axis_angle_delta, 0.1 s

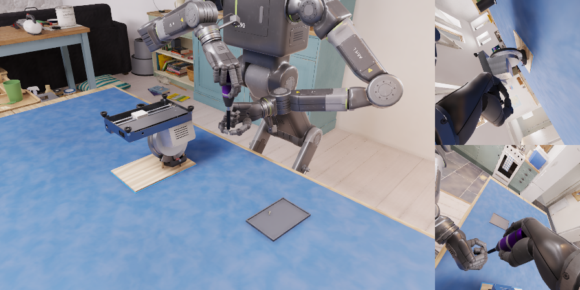R 367 180 268, -3 2 -100, 22 98 1, 28, tips 16 27 125, 23 70 125, 6 69 124, -10 43 56, -22 42 51. L 368 184 133, 92 34 -21, -35 94 0, 0, tips 18 -40 106, 19 -54 108, 7 -44 66, -10 -41 59, -21 -41 54. Base. Camera 1058 834 621, -62 -62 -49, -71 70 0

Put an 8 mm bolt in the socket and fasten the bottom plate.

right position: -0.1 0.0 -0.3; rotation: -0.01 0.00 1.00 5.0; gripper: 1.3; thumb: 0.2 3.2 -1.2; index: -0.2 -1.6 -0.5; middle: 0.0 -1.6 -0.7; ring: 0.0 0.0 0.0; little: 0.0 0.0 0.0
left position: 0.0 0.0 0.1; thumb: 0.0 -0.3 -0.2; index: 0.0 0.3 -0.2; middle: 0.0 0.0 0.0; ring: 0.0 0.0 0.0; little: 0.0 0.0 -0.1
base: 0.0 0.0 0.0
